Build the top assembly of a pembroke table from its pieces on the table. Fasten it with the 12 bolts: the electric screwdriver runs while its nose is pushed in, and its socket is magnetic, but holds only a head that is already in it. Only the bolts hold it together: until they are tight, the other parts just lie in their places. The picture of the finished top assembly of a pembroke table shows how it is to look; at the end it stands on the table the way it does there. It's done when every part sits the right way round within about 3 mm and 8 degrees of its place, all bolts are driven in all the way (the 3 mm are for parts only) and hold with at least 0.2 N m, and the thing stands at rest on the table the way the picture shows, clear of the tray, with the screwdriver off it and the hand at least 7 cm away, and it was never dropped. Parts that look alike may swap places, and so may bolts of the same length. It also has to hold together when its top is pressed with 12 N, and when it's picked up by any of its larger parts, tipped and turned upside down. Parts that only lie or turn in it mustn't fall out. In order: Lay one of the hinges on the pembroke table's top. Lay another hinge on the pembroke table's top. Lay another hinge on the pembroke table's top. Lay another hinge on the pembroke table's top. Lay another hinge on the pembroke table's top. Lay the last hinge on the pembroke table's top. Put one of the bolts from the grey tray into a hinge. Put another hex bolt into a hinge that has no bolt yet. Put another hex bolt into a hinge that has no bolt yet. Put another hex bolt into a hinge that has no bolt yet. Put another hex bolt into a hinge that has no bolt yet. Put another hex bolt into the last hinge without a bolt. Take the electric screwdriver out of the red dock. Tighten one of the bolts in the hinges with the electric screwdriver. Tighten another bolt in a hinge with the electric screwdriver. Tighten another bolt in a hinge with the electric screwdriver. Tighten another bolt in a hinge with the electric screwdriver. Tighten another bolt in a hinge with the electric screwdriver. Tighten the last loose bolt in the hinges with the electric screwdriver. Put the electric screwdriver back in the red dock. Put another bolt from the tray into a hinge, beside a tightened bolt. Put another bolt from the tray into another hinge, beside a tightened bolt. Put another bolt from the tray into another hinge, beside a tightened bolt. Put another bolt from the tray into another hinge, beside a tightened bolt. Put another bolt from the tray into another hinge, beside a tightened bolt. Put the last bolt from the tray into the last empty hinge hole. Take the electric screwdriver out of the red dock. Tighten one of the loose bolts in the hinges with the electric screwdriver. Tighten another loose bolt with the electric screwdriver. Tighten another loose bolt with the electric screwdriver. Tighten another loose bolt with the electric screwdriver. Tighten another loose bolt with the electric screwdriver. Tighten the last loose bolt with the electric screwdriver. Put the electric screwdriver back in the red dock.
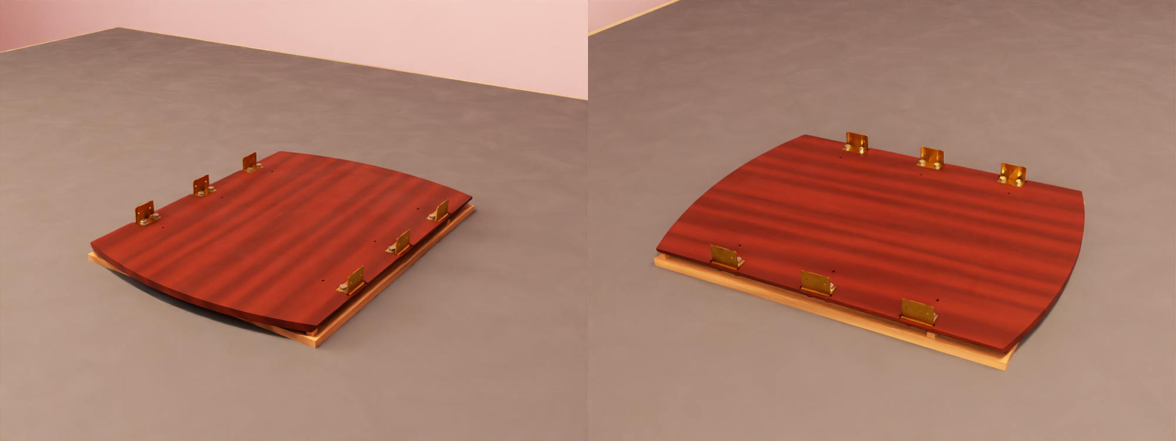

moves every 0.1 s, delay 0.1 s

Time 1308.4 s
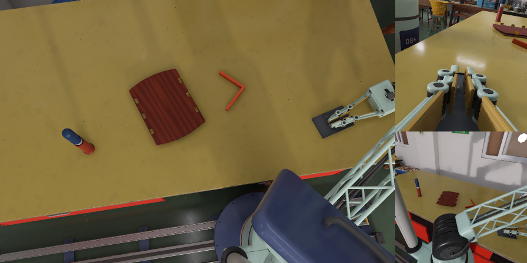C572 R637800354411527464463500593011e680668351

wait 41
R501502500500498500500
R501504500500496500500
R500505501
R500505500
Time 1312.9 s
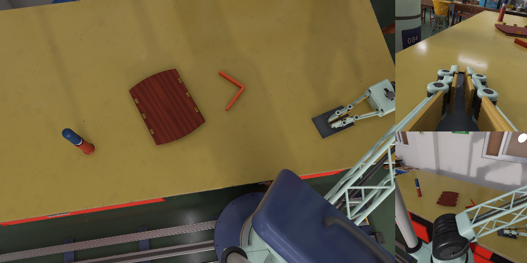C572 R637800354412527462460500592011e680669352

R500504499
R500503500500500500489
hold
hold
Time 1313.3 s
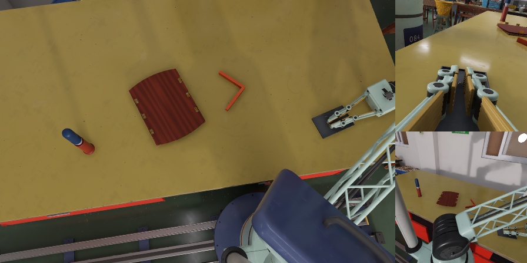C572 R637802354412527461459500591011e680671353

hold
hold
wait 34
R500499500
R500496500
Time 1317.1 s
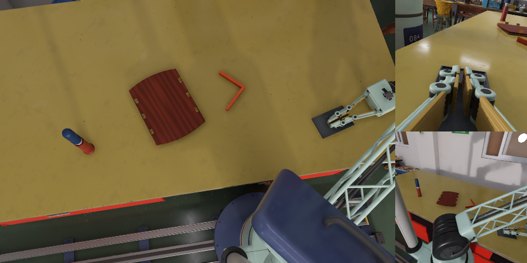C572 R637802354412527461459500591006e680671353

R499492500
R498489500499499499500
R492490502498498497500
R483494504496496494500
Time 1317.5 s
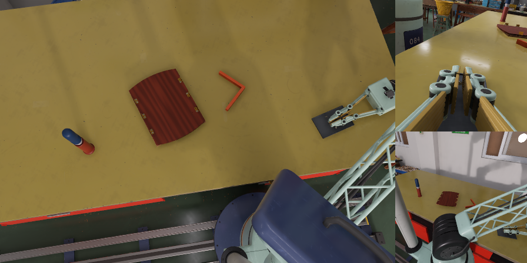C572 R636799354413528460459501591006e679668353

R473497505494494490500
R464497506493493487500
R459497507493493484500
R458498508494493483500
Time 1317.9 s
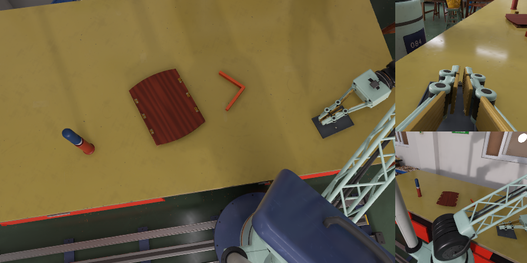C572 R624797357421536450453516587007e666660359

R459497508495494483500
R459496506497494483500
R458497505498494483500
R457499506499494483500
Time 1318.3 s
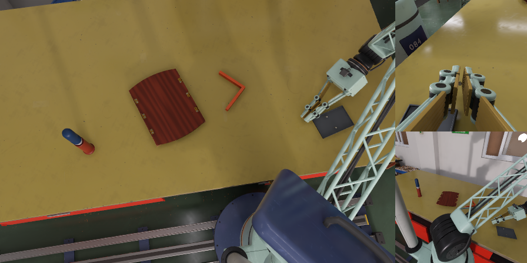C572 R606796359437550440451534580006e641648366

R456499506500495483500
R456498506501495483500
R455497506503496483500
R454498506504496484500
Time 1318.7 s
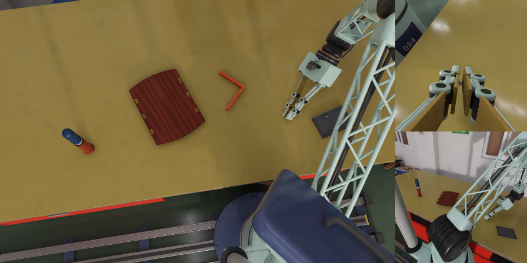C572 R588796362457563435454547576006e615637369

R453498505506496484500
R453498505507497485500
R452496504508498486500
R451496505510499487500
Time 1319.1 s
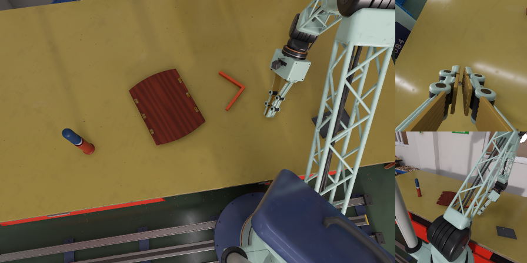C572 R568795364478575438461552577006e587627365

R450496504511499487500
R450497504512500488500
R448498504512501490500
R449499504513502492500
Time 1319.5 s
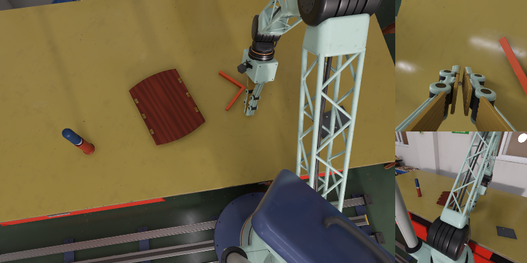C572 R547794366495587450470546583006e563617355

R449499503514503494500
R450499503515504496500
R451498505515505497500
R450498506514506498500
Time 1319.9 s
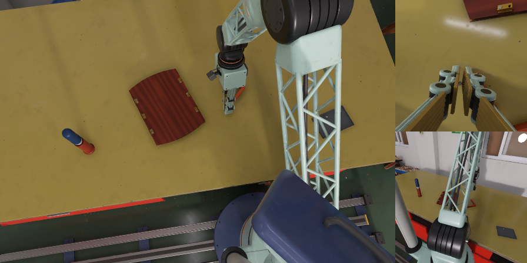C572 R526794368504595468478532592006e544610343

R450497505514506500500
R448498505514507502500
R451497504514508503500
R454497504513508504500
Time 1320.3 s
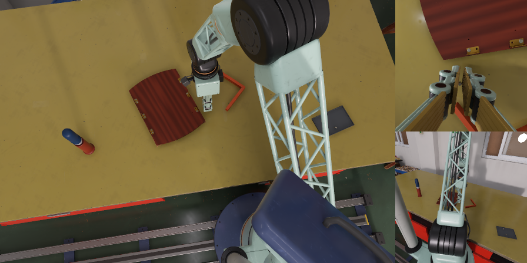C572 R504793370504599487487514598006e530606332

R463500503510506505500
R476504503506504505500
R489508503503503504500
R499511502
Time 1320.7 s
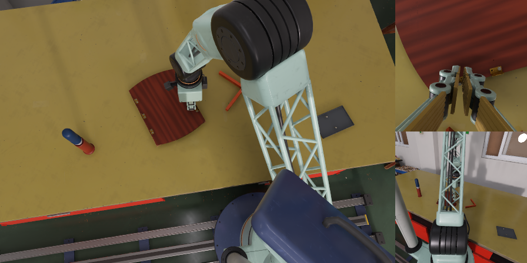C572 R491793371500600499495501600006e523605325

R504511501
R504508501
R502504500
hold
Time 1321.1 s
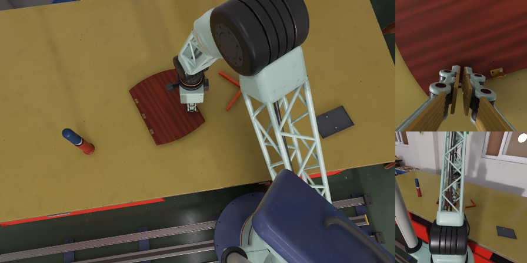C572 R491797372498600500496500600006e522607328

hold
hold
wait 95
R501501500
hold
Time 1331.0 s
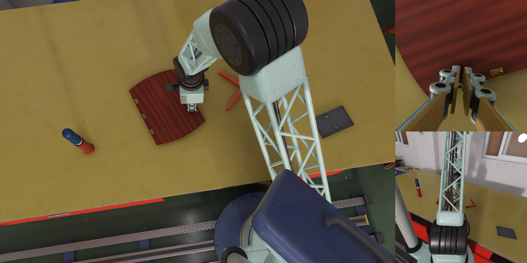C572 R492797372498600500496500600006e522607328

hold
hold
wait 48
R500500500500499500500
R500501500500498499500
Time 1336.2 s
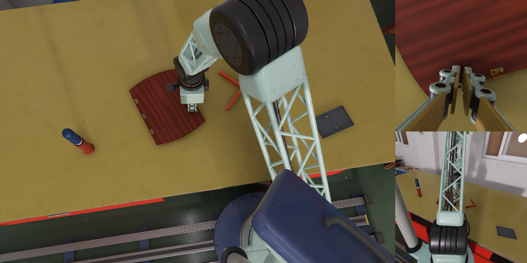C572 R492797372498600500496500600006e522607328

R500501500500498499500
R500501500
R500501500
R500502500
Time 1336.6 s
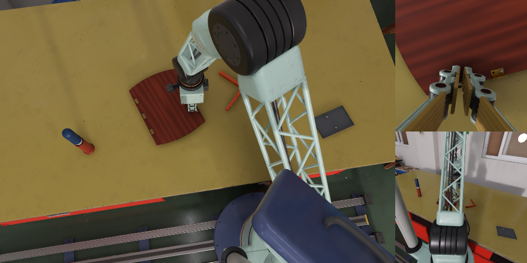C572 R492798372499600500494500600006e522607328

R500502500
hold
hold
hold
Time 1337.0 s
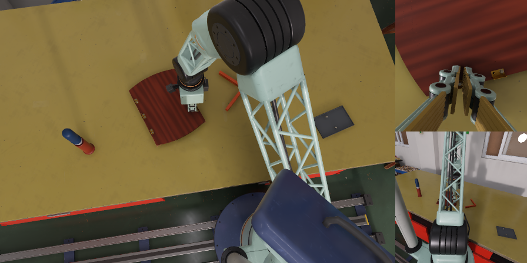C572 R492798372499600500494500600006e521608329

hold
hold
hold
hold
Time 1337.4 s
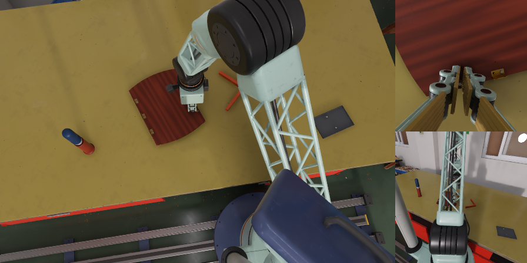C572 R492798372499600500494500600006e521608329

hold
R500501500
R500502500
R500503500
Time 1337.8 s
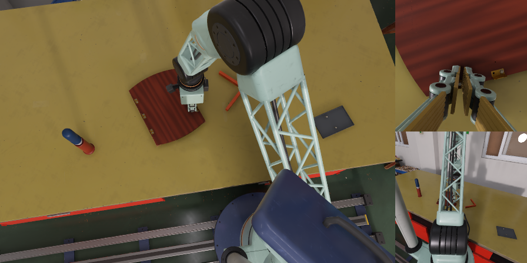C572 R492799372499600500494500600006e521608329

R500503500
hold
hold
hold
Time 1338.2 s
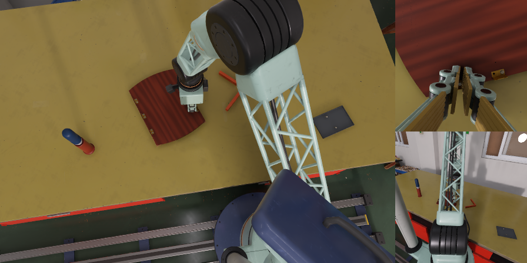C572 R492799372499600500494500600006e521608329

hold
hold
hold
hold
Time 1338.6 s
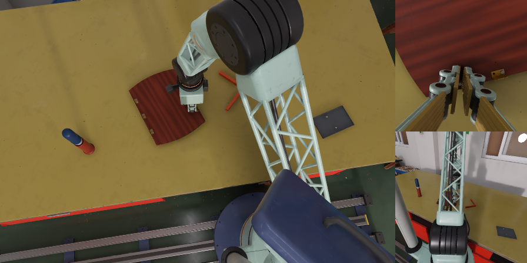C572 R492799372499600500494500600006e521608329

hold
hold
hold
hold
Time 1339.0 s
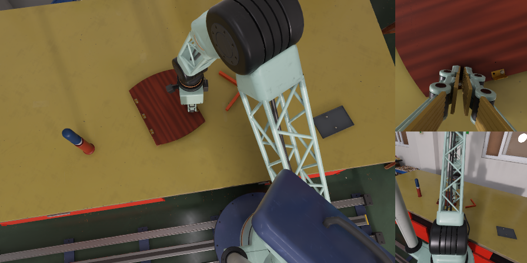C572 R492799372499600500494500600006e521608329

hold
hold
hold
hold
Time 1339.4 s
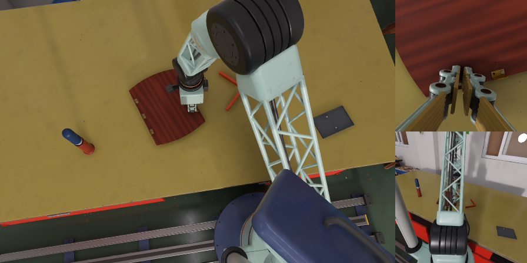C572 R492799372499600500494500600006e521608329

hold
hold
hold
hold
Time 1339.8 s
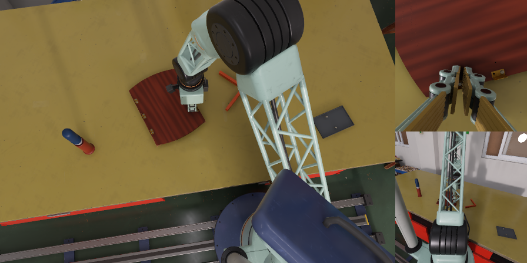C572 R492799372499600500494500600006e521608329

hold
hold
hold
hold
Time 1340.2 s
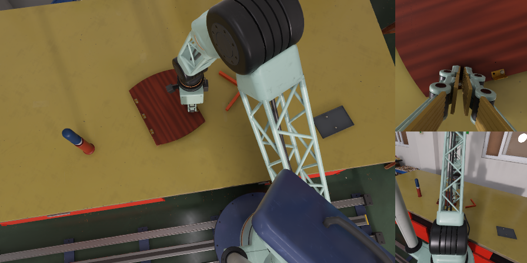C572 R492799372499600500494500600006e521608329

hold
hold
hold
hold
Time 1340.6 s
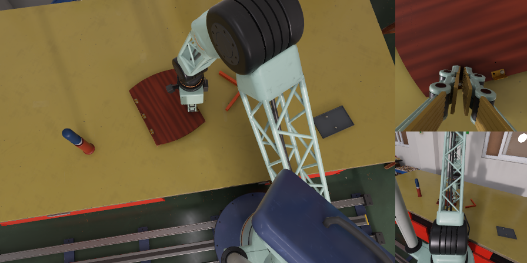C572 R492799372499600500494500600006e521608329

hold
hold
hold
hold
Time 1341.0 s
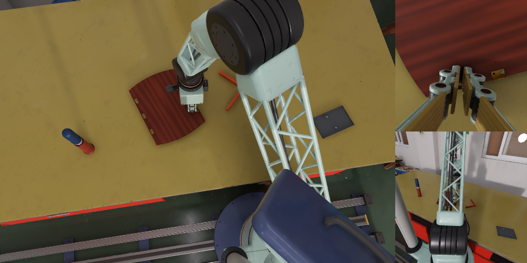C572 R492799372499600500494500600006e521608329

hold
hold
hold
hold
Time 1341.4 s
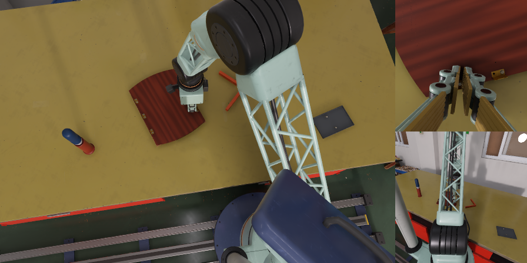C572 R492799372499600500494500600006e521608329

R501502500500501499500
R501502500500502498500
hold
R501502500500500500509
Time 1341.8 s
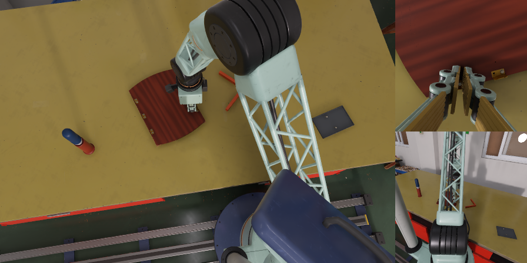C572 R491799372501600499496501600006e520608329

hold
hold
hold
hold
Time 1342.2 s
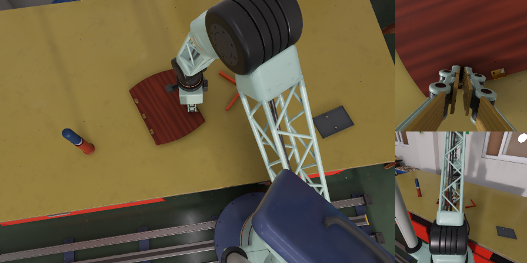C572 R492799372500600500495500600007e520608329

hold
hold
hold
hold
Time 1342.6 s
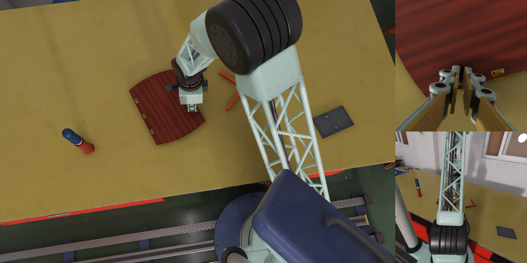C572 R492799372500600500495500600007e520608329

hold
hold
hold
hold
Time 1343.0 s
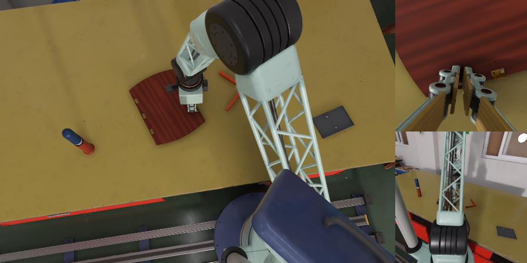C572 R492799372500600500495500600007e520608329

hold
hold
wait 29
R500501499500502499500
R500501499500504499500
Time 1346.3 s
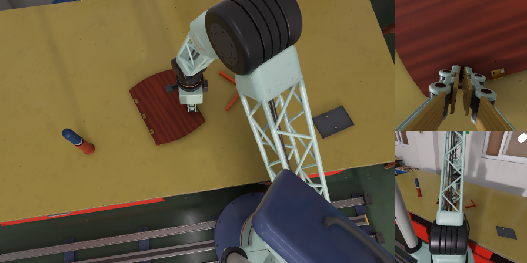C572 R492799372500600500495500600007e520608329

hold
R501501500500501500500
hold
hold
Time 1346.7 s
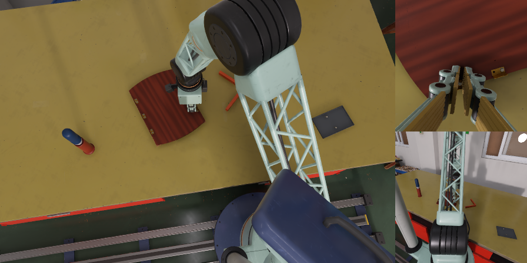C572 R492799372501600500499500600007e520608329

hold
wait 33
R500501500500500500515
R500501500500500500504
hold
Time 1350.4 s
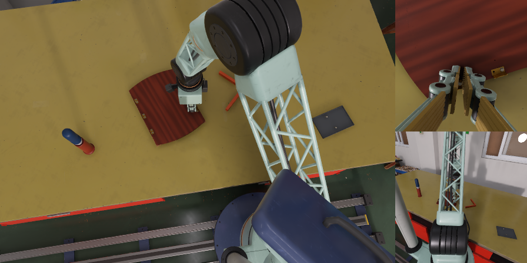C572 R492799372500600500499500600007e520608329

hold
R500501500
hold
hold
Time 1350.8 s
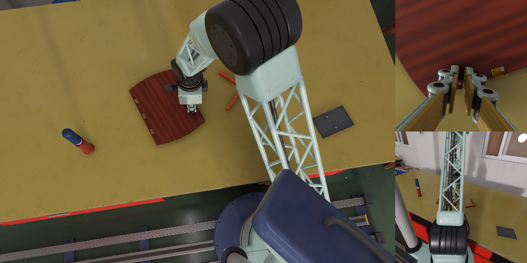C572 R492799372500600500499500600011e520608329

R500499500
R500497500
R500496500
R500495500
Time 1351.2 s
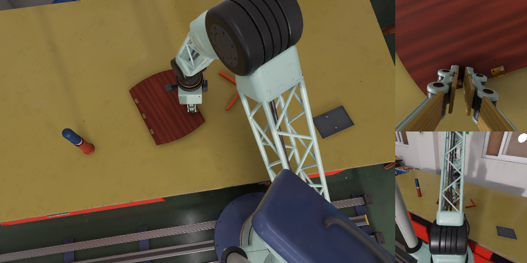C572 R492798372501600500499500600011e521608328

hold
hold
R500500500
hold
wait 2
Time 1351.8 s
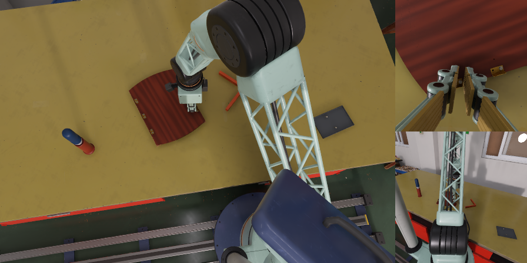C572 R492797372501600500499500600011e521607328

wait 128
R499499500
R497496500
R496493499
R497490499499500500500
R505490498497499499500
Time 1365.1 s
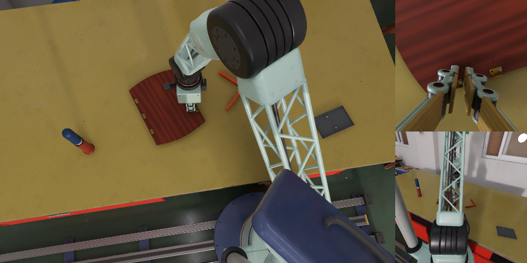C572 R491795371501600500499500600011e521606326

R519492498495498498500
R534495497493497499500
R547496495490496500500
R554497494488496500500
